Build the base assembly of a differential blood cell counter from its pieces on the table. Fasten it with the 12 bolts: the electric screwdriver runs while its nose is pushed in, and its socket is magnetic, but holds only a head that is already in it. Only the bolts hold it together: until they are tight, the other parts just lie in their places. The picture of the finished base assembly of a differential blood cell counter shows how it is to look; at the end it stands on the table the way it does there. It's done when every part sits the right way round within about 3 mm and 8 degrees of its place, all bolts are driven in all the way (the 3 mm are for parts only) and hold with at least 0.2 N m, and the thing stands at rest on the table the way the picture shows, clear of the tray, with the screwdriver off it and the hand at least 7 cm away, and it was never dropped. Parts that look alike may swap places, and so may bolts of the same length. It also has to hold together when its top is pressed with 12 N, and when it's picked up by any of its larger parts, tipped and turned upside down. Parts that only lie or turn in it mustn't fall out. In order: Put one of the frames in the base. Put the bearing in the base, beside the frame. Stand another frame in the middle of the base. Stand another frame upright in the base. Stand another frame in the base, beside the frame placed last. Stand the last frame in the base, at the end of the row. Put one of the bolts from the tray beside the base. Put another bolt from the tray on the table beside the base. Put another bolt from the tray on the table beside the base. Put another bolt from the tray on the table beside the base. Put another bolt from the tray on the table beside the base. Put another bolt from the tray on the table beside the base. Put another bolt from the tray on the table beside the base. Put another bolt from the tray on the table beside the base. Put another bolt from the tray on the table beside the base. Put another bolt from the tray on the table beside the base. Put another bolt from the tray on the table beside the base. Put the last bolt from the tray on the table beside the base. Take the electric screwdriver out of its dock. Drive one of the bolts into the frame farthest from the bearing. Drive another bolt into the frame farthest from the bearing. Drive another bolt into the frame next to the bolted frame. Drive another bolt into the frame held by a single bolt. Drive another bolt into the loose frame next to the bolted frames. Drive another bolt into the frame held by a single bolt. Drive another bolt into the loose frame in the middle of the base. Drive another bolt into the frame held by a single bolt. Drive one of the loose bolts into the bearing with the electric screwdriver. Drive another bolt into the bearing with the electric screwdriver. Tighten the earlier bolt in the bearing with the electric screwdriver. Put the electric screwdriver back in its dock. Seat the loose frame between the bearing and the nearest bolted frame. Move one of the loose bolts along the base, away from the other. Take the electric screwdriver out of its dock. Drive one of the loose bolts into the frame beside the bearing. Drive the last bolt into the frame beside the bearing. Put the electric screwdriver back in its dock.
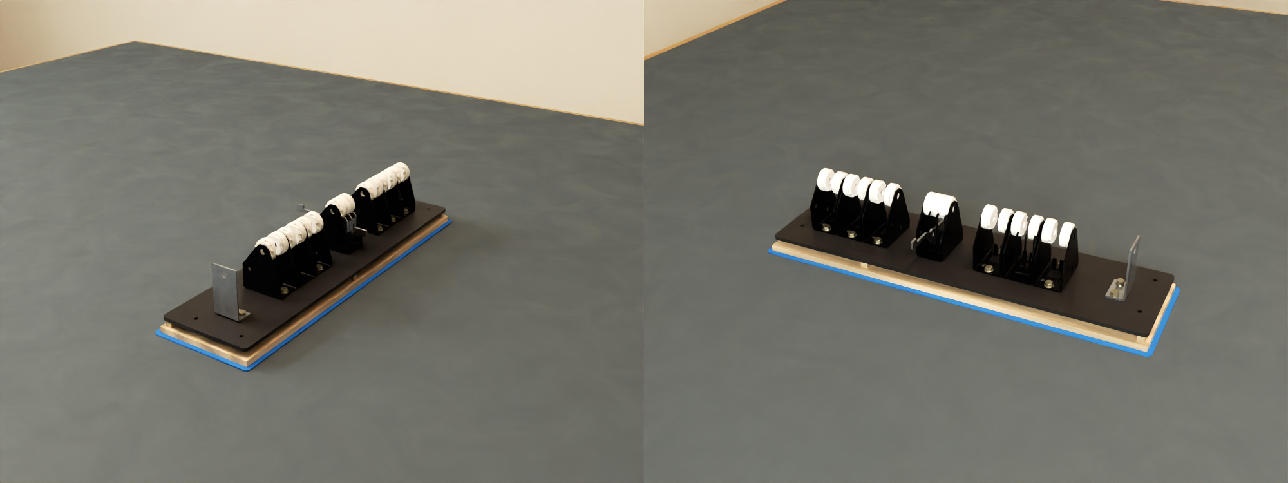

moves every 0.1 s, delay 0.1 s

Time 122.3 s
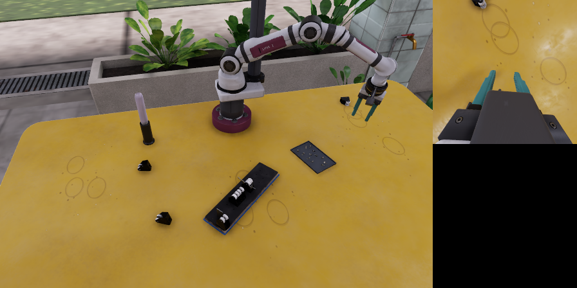C543 R640697508501598521587509451042

R509504555503472496500
R508505555503472496500
R507505555503472496500
R504508553503473496500
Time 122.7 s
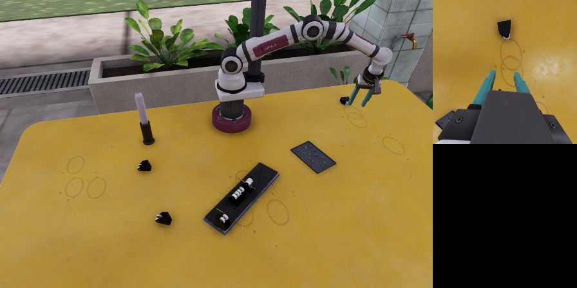C543 R644698529498597523599506487042

R501512549503475496500
R500517535503483498500
R500522517502492499500
R500518505
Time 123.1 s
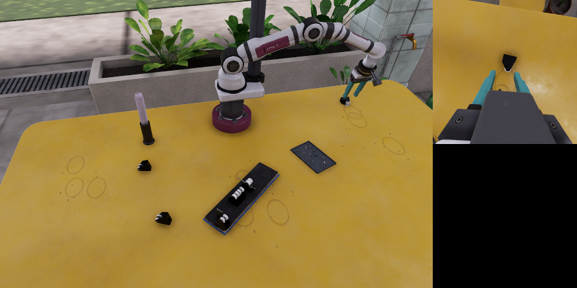C543 R644703549493597524598501522042

R500508501
hold
hold
hold
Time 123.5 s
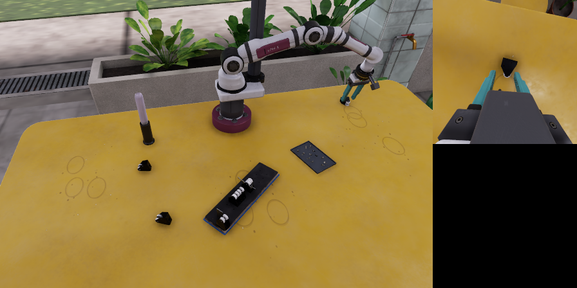C543 R644708551493597525597500524042

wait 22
R501501500
R503506499
R504512498500499500500
R503514499
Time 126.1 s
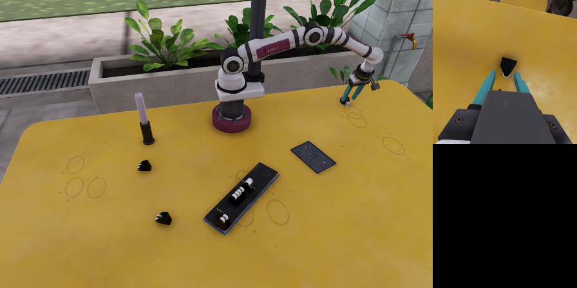C543 R645709550493597525597500524042

R502512501
R501509501
R500506501
R500504500
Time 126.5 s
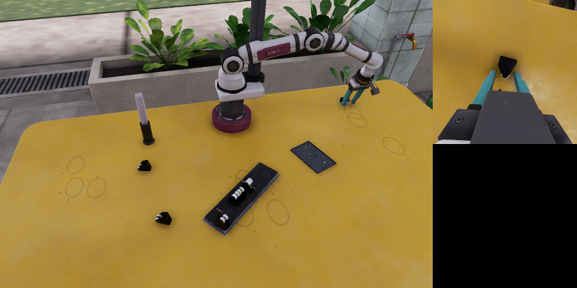C543 R646714550493597525597501525042

hold
R500501499
R500501499500500500460
R500500500500500500460
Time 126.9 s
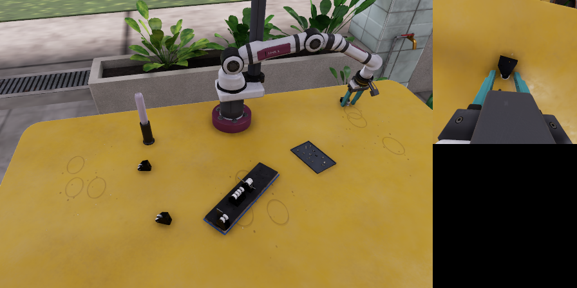C543 R646715550493597525597500525042

R500500500500500500460
R500500500500500500463
hold
hold
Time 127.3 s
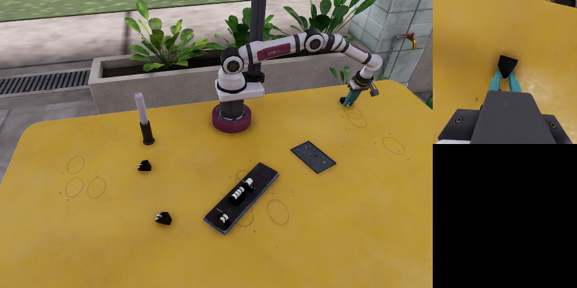C543 R646715550493597525597500525018

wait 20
R500499500
R500495500
R500490500
R500487500
R500486497499501500500
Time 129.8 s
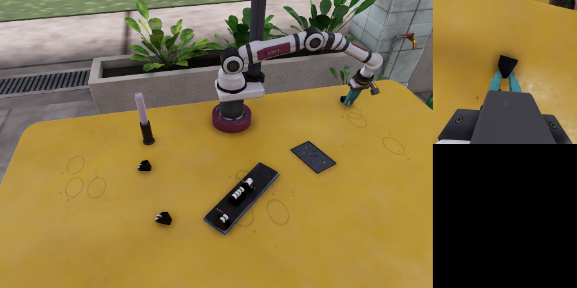C543 R646713550493597525597500524018

R498487484496503500500
R494489469492505499500
R490493457488508499500
R487496450485510500500
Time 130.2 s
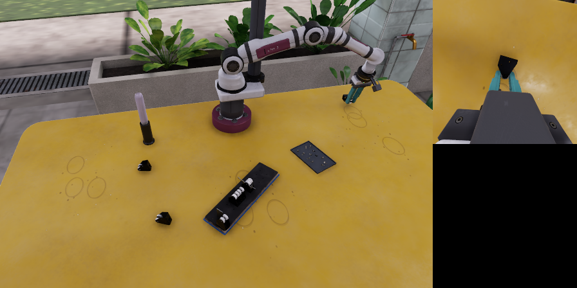C543 R645708543496598520598500520018

R484497448484510500500
R481498449483510501500
R477497450483511502500
R474495451483511503500
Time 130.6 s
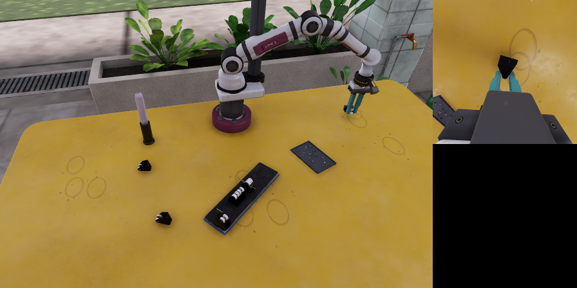C543 R638707521498600498600502504018

R471494453482511504500
R469495455482512504500
R468496456482512505500
R466496458482512506500
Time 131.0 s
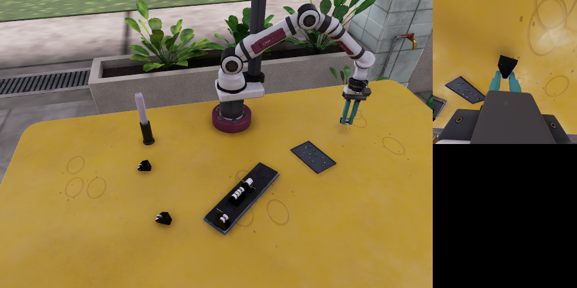C543 R626705500492596475599505486018

R463495459482512507500
R460495460483512508500
R458496462483513509500
R457496465483513510500
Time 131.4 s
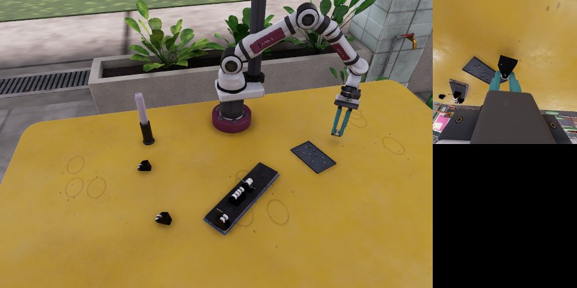C543 R608702479475584453593508464018

R455497469483514512500
R454497472483514513500
R452497474483514514500
R450496477484514515500
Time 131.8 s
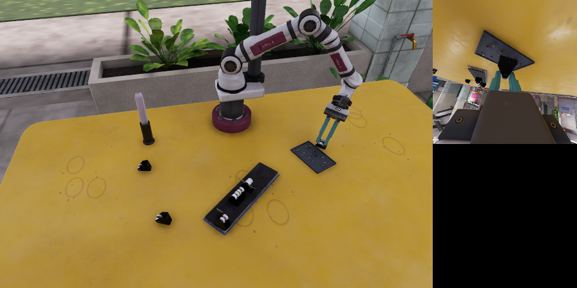C543 R590701467454568443583511446018

R449496482485514516500
R449498487485514516500
R455503491488513514500
R464508494491510512500
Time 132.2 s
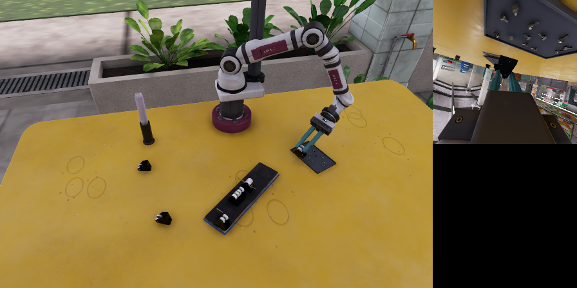C543 R566699458427539444565514425018

R480512496495506507500
R494513498
R500510500
R501506501
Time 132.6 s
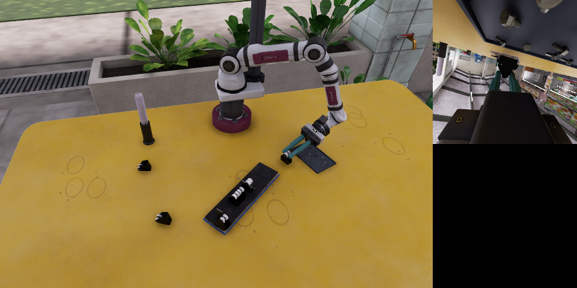C543 R558704457420529448558514420018

R501504500
R501503500
hold
R500501501
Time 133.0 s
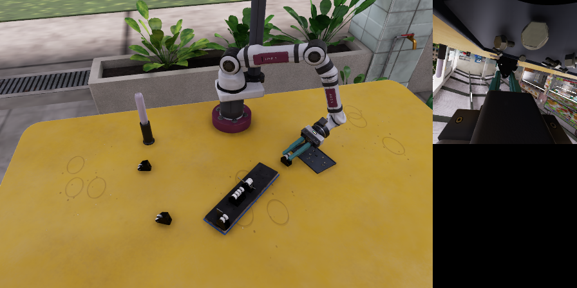C543 R559706457420529447558514420018

hold
hold
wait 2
R500501500501500500524
hold
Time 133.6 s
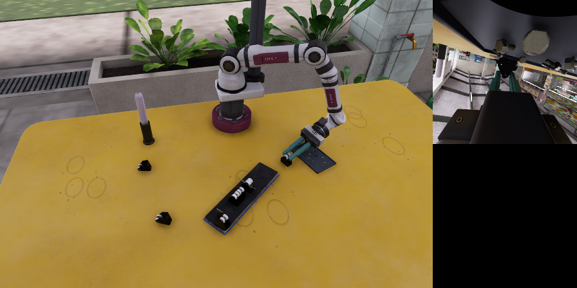C543 R559706457420529447558514420018

hold
hold
hold
hold
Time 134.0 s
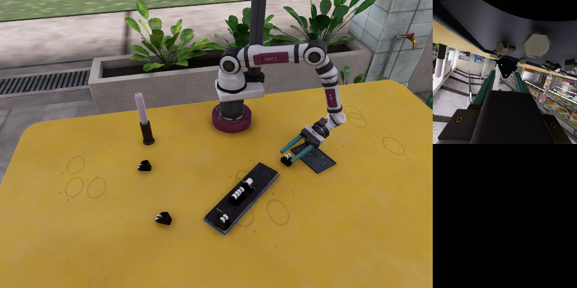C543 R559706457420529447558515420042

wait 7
R500498500
R501495500
R501491500
R500488500
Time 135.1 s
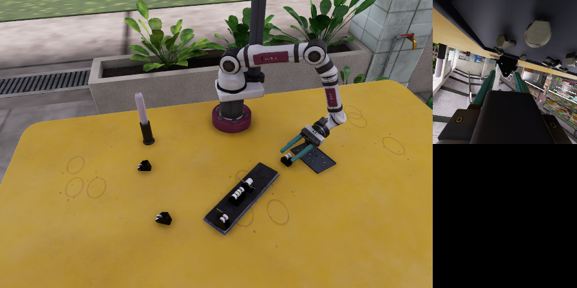C543 R559705457420530447558515420042

R499488501501500497500
R500490501505501490500
R501494500509501482500
R501499500514502474500
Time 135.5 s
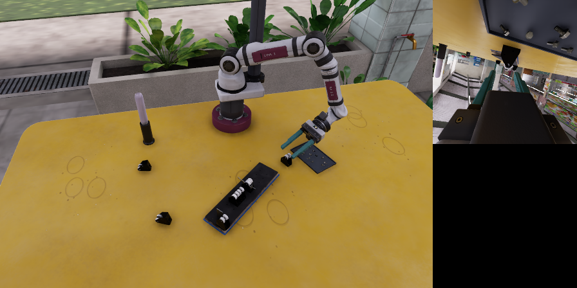C543 R559700457423537449559514421042

R501502501517503469500
R502503502518503467500
R502503502518503467490
R502503502519504468500
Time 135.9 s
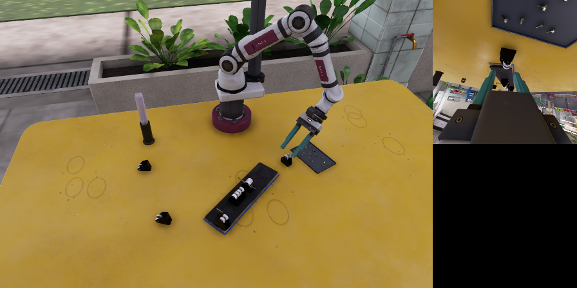C543 R560701458447577464561505421042

R502503502519504470500
R502503501517503474500
R502503500513503479500
R502502500509502485500
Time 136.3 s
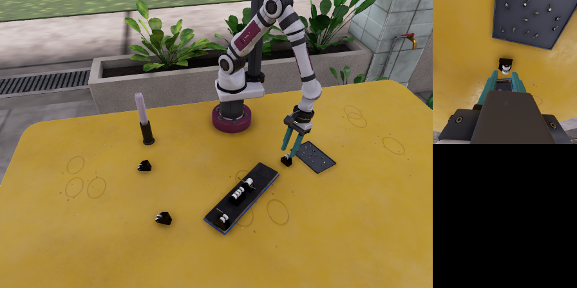C543 R561703459489599493557501418032

R501500500506501491500
R501500500503500496500
hold
hold
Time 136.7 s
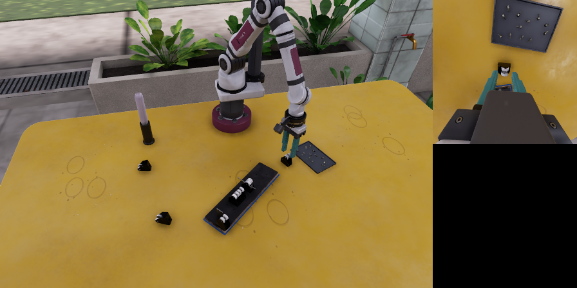C543 R562703459501600501556500417032

hold
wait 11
R500501500
R500506500
R501511501
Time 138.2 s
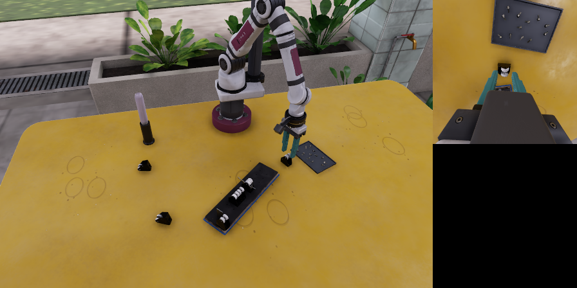C543 R562704459501600501557500418032

R501511501
R500508500
R500504500
R500503500
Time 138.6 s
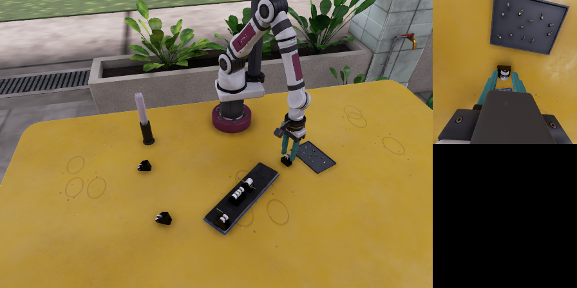C543 R562708459501600501557500418032

R500502500
hold
R500500500500499500500
R500500500500499500468
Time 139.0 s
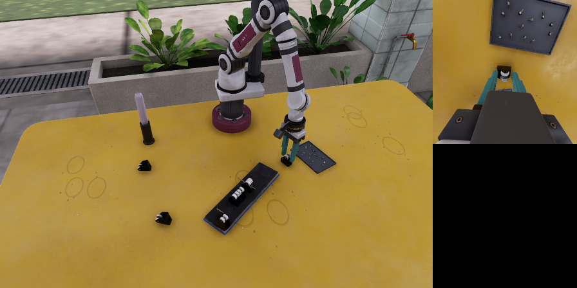C543 R562709459501600501557500418032

hold
hold
hold
hold
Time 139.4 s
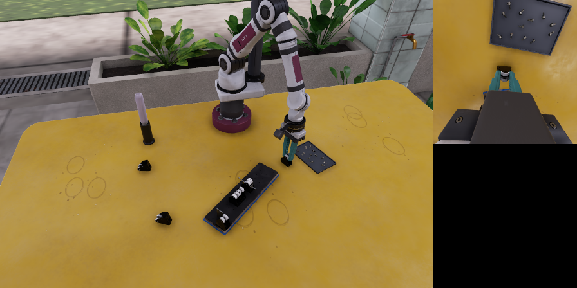C543 R562709459501600501557500418018

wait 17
R500499500
R500496500
R500492500
R500488500
R499486499
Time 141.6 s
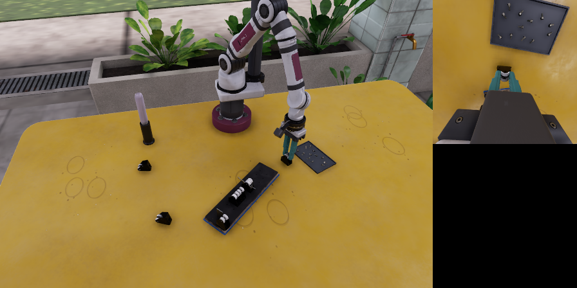C543 R562706459501600501557500418018

R493486491500498500500
R485488482500496500500
R474490474500494500500
R465492469499492501500
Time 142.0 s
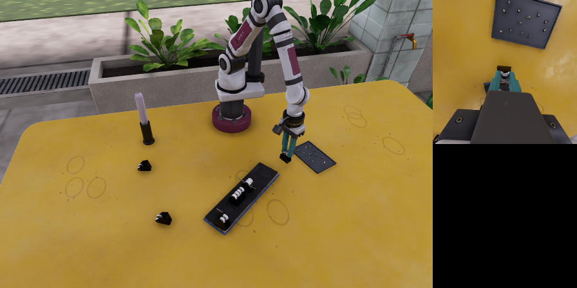C543 R559701456502600501560500420018

R460493468499491501500
R459494469499491501500
R458497474499491501500
R460501480499492502500
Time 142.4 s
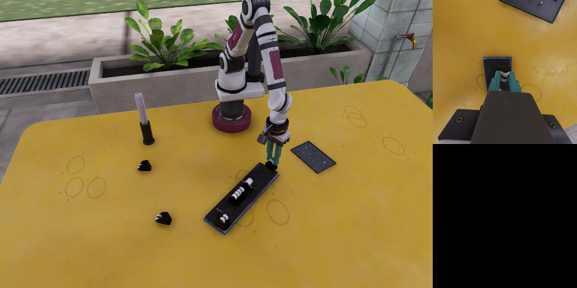C543 R543698442503600501570499428018

R473510488499495502500
R487517494
R495513498
hold
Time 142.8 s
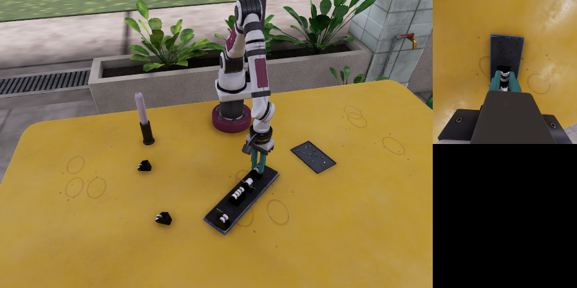C543 R531702436501600501575500434018

hold
R500500500
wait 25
R500502499
R501504499
